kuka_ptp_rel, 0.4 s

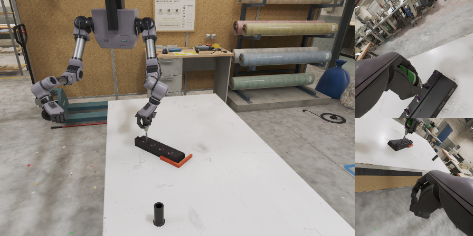R joints 28 6 74 38 -84 -60, 581 -230 145, 0 0 -100, 50 87 0, 0, tips 15 41 108, 21 50 110, 5 43 70, -11 41 62, -27 38 56. L joints 34 9 68 35 -85 -57, 600 267 164, -6 5 -100, -56 82 8, 27, tips 15 -25 124, 22 -67 125, 5 -67 125, -12 -43 56, -28 -40 51. Torso joints 563. Base. Camera 1828 466 831, -89 -1 -45, -3 100 2

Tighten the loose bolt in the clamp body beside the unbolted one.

R: PTP_REL {A1 0.07, A2 -0.06, A3 -0.12, A4 -0.03, A5 0.06, A6 -0.03}
R: GRIP(0.3)
L: PTP_REL {A1 0.39, A2 2.26, A3 -0.83, A4 5.22, A5 0.35, A6 -0.48}
L: GRIP(11.8)
L: SET_thumb({thumb_x -0.3, thumb_y 1.1, thumb_z 0.0})
L: SET_index({index_x 0.0, index_y -1.0, index_z 0.0})
